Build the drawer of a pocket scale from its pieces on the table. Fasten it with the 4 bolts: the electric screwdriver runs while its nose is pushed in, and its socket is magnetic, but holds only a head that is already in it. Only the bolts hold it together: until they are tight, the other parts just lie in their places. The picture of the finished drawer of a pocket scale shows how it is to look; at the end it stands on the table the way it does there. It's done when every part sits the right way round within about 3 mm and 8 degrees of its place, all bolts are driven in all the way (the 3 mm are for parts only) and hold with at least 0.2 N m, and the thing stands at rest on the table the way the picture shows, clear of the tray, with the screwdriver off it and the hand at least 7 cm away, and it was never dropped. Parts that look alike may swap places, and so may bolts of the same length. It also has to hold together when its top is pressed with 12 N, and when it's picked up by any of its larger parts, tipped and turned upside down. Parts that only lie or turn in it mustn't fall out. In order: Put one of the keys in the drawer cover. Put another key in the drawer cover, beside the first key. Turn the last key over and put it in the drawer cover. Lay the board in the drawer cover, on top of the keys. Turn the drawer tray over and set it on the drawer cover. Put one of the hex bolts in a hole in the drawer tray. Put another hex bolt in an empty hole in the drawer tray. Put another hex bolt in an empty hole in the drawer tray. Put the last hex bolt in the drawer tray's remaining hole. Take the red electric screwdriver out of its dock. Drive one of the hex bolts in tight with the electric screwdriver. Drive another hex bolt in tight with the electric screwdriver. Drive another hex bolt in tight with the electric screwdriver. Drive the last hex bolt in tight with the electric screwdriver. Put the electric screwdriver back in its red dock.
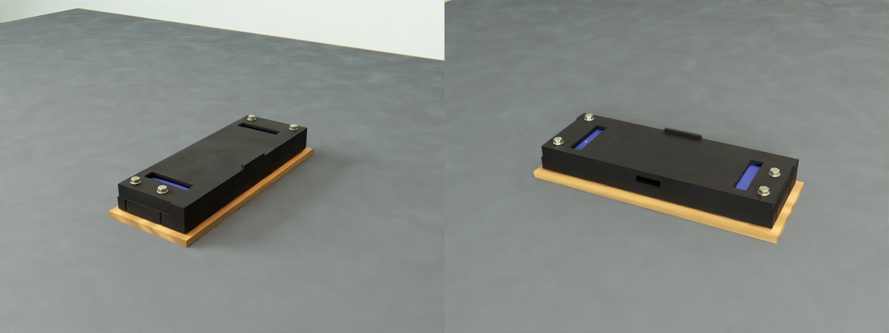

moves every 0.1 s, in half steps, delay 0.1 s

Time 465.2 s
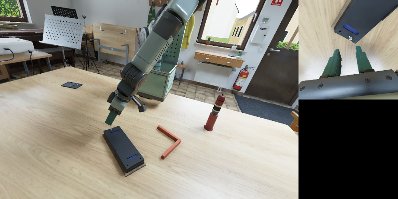C529 R465594366463593505487500401036e525471385

R420494558496506476500
R418500558496506476500
R416502562496506478500
R422502562496506478500
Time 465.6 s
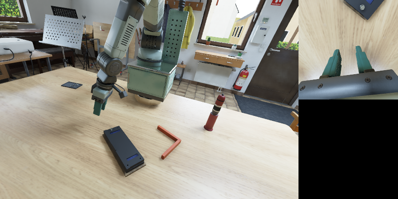C529 R449593378478598504483500401036e491461390

R426502564496506478500
R430502564496504478500e372494581
R432502566496504478500
R432502568496506478500
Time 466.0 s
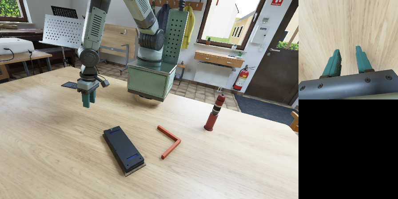C529 R434594391494600501480500402036e463459404

R436506570496506478500
R436508574494506480500
R436508574494506480500
R436508578494504478500
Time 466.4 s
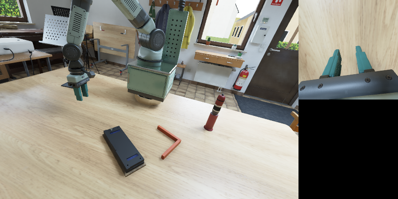C529 R420595406509600498477500403036e444461421

R440508580496504478500
R444510582496506480500
R446510580494506480500
R452510582494504480500
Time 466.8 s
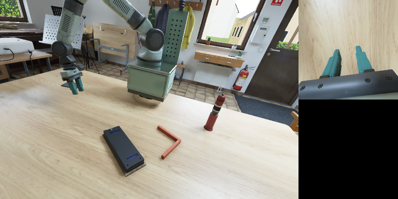C529 R408596422524597494473500404036e431468437

R456512584494504480500
R456514588494504480500
R454514588494506480500
R458514588494504480500
